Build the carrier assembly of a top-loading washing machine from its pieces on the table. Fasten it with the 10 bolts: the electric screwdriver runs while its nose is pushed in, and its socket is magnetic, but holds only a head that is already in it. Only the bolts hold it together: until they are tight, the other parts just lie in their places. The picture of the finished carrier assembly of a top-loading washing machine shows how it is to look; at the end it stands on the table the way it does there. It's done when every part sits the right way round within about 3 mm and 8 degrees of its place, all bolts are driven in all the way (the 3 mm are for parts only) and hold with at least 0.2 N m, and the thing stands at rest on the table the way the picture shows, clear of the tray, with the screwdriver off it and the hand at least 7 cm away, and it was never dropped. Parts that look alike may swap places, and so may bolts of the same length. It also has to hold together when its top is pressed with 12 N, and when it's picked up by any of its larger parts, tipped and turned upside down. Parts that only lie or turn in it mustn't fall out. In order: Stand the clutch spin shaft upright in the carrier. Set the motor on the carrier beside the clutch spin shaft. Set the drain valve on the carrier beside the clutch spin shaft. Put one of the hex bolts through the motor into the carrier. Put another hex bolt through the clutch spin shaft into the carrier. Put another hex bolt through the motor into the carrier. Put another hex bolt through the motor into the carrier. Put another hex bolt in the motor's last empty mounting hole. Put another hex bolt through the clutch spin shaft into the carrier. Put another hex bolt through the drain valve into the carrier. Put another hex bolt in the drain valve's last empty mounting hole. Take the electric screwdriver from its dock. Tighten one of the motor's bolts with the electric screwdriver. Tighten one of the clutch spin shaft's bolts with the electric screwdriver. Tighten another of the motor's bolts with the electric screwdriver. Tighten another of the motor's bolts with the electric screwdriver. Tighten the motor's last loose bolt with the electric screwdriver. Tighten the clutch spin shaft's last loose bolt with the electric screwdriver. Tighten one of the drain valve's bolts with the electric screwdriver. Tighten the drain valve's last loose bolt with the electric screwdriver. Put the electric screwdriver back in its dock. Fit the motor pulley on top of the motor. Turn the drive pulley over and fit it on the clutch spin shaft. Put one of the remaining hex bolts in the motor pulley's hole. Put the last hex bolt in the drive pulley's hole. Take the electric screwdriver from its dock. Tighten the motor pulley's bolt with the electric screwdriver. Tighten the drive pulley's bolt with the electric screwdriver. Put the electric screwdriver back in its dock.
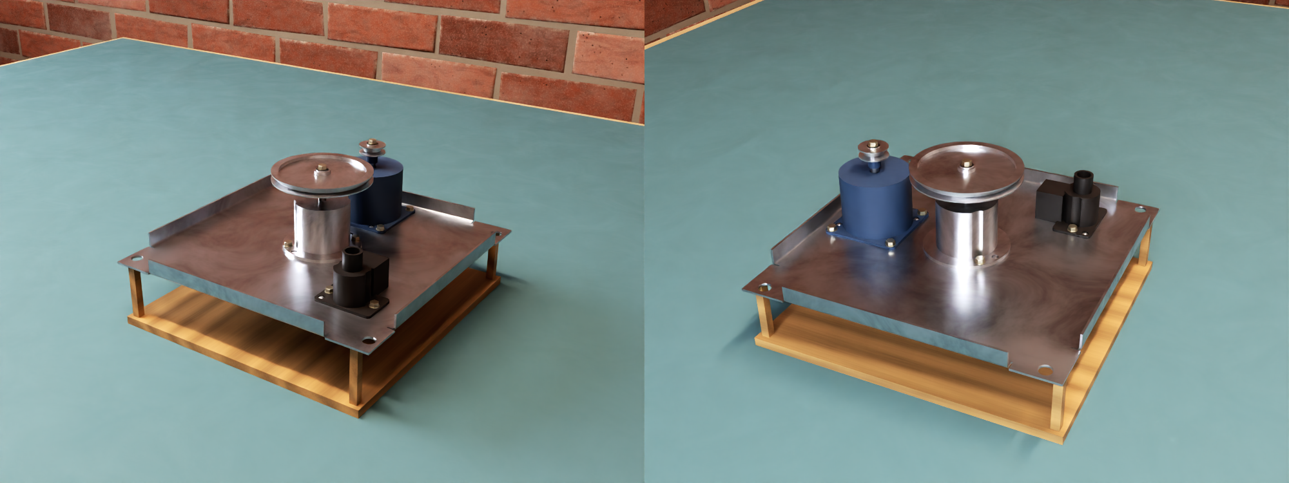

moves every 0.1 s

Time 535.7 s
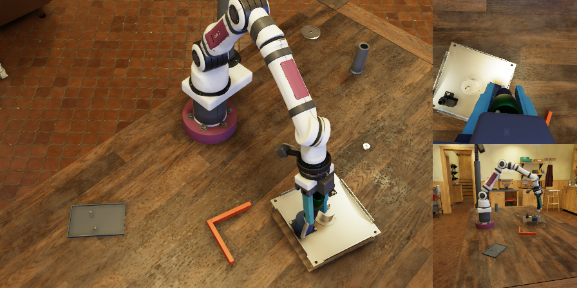C553 R563734374518596479425500434034

hold
hold
hold
hold
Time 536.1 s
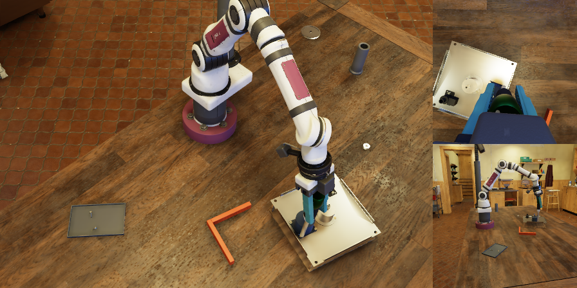C553 R563734375519596480425501434034

hold
hold
hold
hold
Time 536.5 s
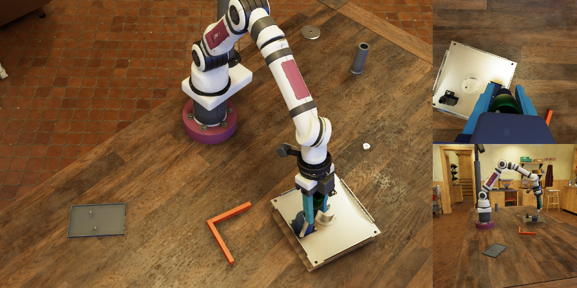C553 R563734375519596480425501434034

hold
hold
hold
hold
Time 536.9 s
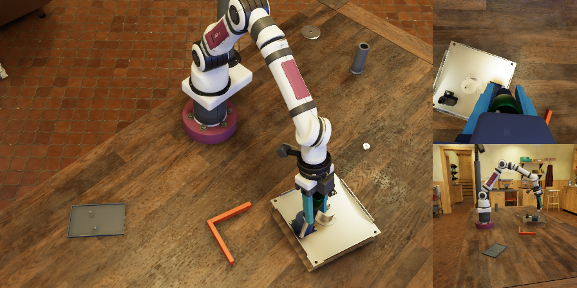C553 R563734375518596480425501434034

hold
hold
hold
hold
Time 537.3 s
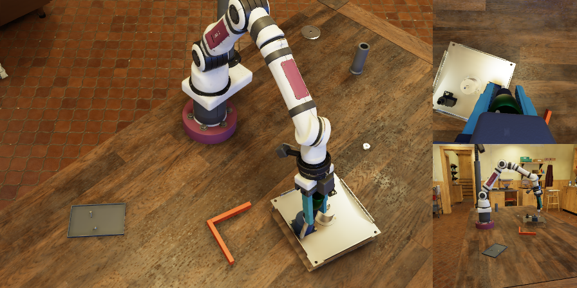C553 R562734375517596479425500434034

hold
hold
hold
hold
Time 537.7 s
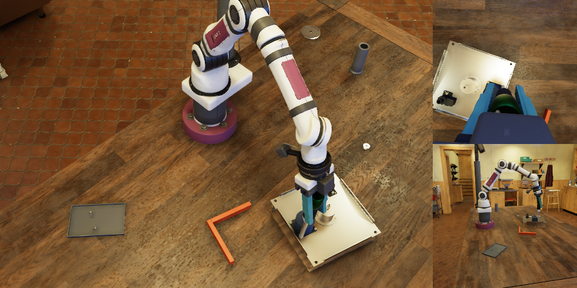C553 R562734375517596480425499434034

hold
hold
hold
hold
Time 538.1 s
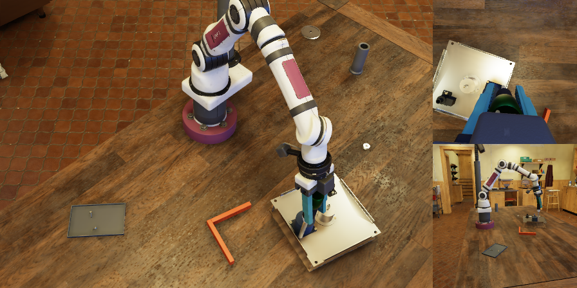C553 R562735375516597480425499434034

hold
hold
hold
hold
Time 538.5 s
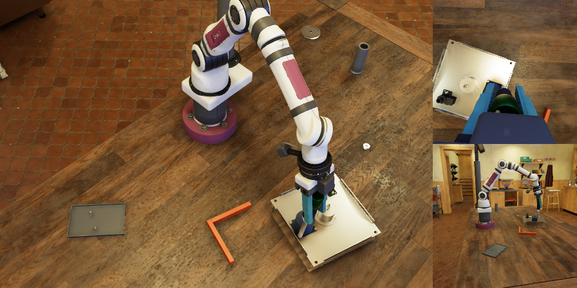C553 R562735375516597480425499434034

hold
hold
hold
hold
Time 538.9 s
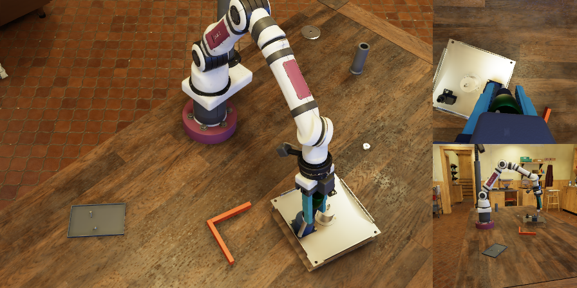C553 R562735375517597482425500434033

hold
hold
hold
hold
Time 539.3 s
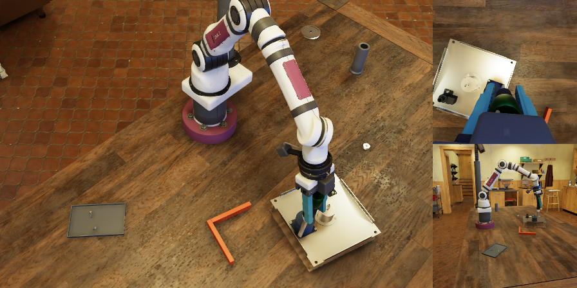C553 R562735375517597482425501434034

hold
hold
hold
hold
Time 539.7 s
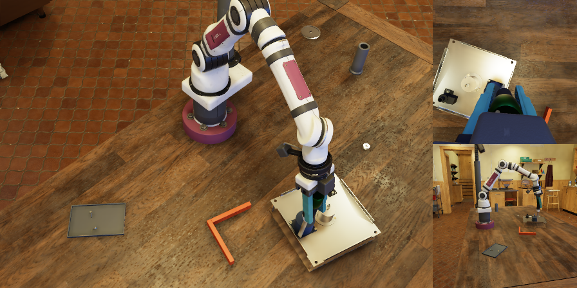C553 R563735375517597481425501434034

hold
hold
hold
hold
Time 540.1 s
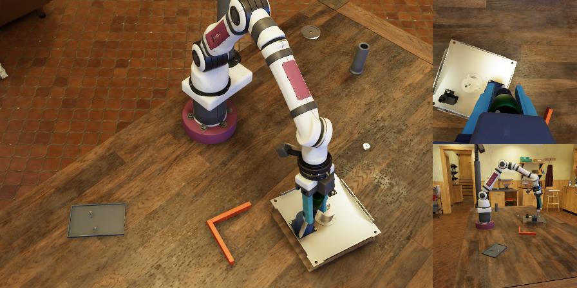C553 R562735375517597482425501434034

hold
hold
hold
hold
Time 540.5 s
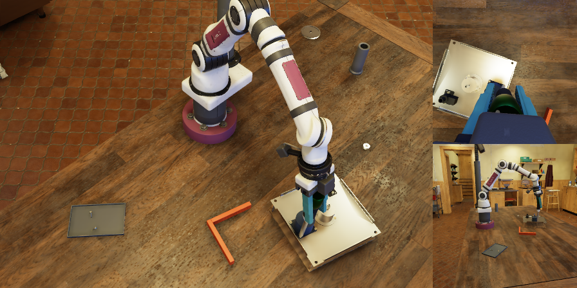C553 R563735375518596481425501434034

hold
hold
hold
hold
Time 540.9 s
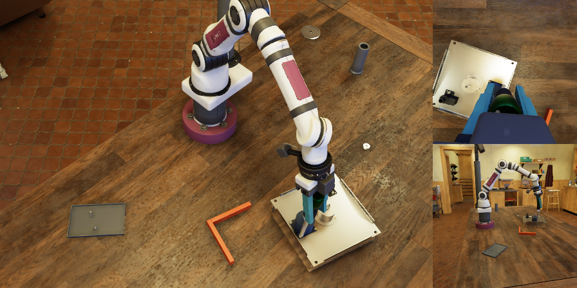C553 R563735375518597481425501434034

hold
hold
hold
hold
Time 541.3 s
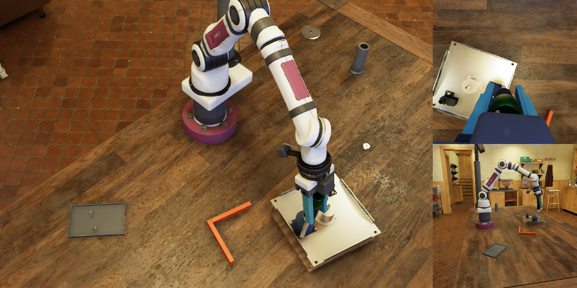C553 R563735375519596480425501434034

hold
hold
hold
hold
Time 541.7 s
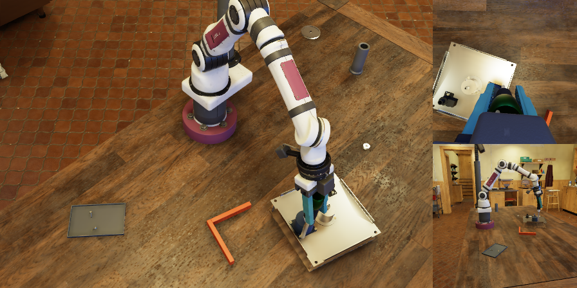C553 R562735374518596479425500434034

hold
hold
hold
hold
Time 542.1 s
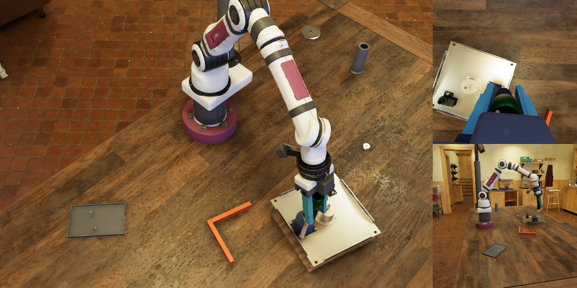C553 R562735375518596479425500434034

hold
hold
hold
hold
